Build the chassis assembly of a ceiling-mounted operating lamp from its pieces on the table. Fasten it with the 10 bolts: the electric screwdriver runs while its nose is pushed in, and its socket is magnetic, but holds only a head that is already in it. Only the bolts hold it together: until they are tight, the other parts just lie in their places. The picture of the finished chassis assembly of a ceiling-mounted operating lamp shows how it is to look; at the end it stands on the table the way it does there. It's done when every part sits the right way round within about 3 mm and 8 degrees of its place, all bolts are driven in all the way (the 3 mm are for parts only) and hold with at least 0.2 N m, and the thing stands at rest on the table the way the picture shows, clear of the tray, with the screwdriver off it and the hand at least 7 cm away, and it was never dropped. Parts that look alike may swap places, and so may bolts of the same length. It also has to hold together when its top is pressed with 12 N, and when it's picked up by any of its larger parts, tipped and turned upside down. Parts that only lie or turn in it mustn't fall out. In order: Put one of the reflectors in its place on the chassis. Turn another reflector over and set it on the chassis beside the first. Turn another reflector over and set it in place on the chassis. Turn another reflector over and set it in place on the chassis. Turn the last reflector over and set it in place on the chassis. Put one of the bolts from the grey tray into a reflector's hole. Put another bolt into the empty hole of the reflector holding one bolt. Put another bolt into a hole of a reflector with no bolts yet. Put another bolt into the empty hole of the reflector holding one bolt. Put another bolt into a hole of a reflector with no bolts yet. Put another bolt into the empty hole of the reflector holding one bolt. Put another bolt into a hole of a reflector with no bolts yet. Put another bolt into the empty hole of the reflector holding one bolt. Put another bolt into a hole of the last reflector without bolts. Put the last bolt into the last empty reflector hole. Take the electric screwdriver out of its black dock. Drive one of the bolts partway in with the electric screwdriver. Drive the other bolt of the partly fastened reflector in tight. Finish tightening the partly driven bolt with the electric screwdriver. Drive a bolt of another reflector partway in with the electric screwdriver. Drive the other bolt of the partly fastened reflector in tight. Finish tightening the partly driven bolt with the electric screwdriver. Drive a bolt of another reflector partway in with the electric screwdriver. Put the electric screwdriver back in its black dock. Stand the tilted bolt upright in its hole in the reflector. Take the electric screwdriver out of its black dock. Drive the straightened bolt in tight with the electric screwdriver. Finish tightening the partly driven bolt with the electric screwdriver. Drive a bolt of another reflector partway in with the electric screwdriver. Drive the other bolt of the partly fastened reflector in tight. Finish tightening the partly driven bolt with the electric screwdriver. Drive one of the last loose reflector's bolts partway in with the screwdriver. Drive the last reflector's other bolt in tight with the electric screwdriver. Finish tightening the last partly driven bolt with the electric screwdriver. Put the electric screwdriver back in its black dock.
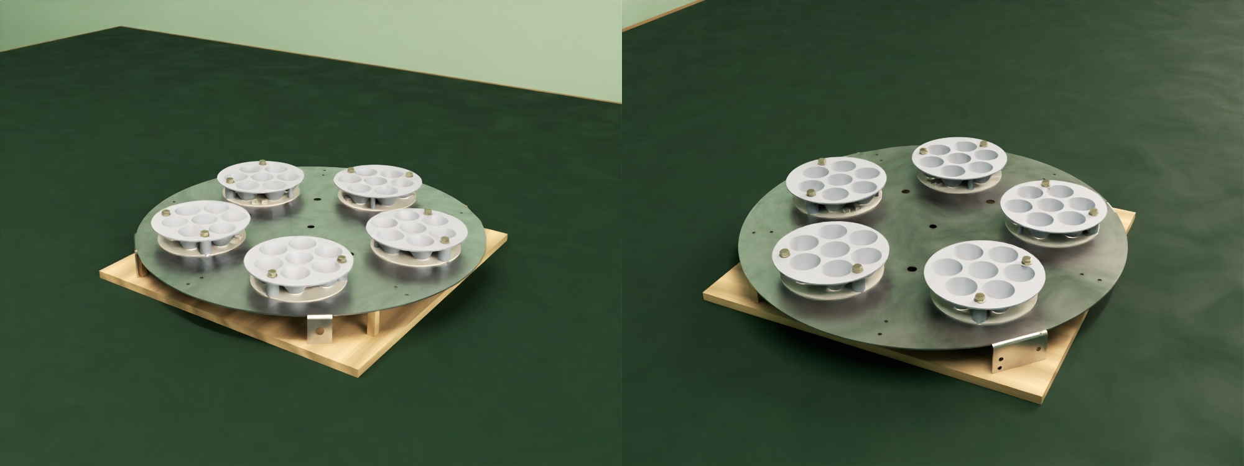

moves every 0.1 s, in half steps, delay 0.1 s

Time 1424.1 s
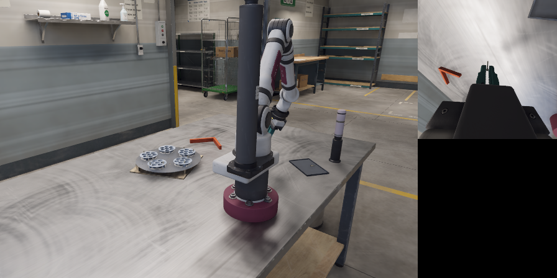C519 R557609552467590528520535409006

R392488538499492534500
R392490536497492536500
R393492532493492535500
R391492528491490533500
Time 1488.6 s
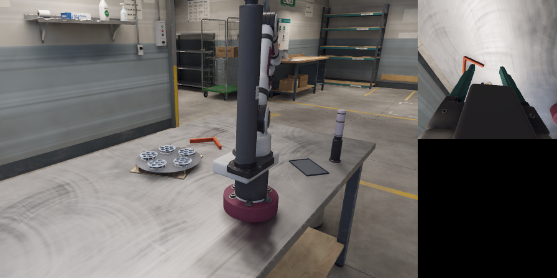C519 R552578573476593527539534415058

R605482486498494482500
R605484482498494482500
R605482482496494481500
R604480480496494483500
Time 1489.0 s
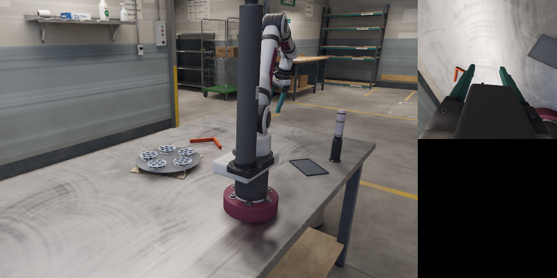C519 R575574570486596526547529417058

R600480475494494483500
R601482471494494485500
R601482467492494485500
R600482465492492485500
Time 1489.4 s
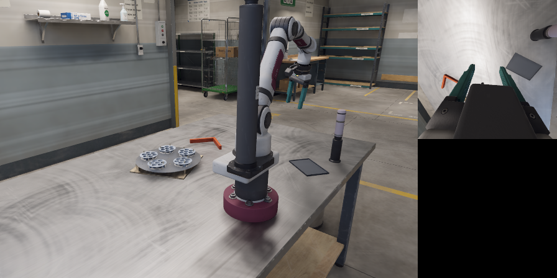C519 R596569565496597522554521418058

R600484463490492486500
R600484461490494486500
R601486457489494488500
R592492458489492490500
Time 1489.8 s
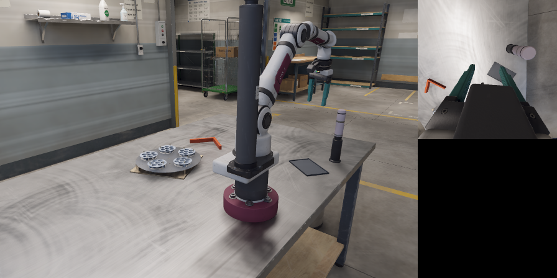C519 R617566557504599516560511420058

R582500459489492490500
R565514466491494493500
R544530476495498495500
R524544485497498495500
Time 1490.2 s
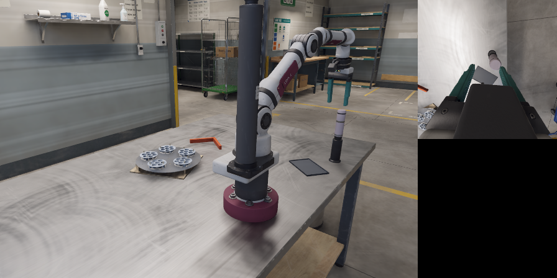C519 R635565549508599509564502423058

R511552493
R505558497
R500558500
R498556500
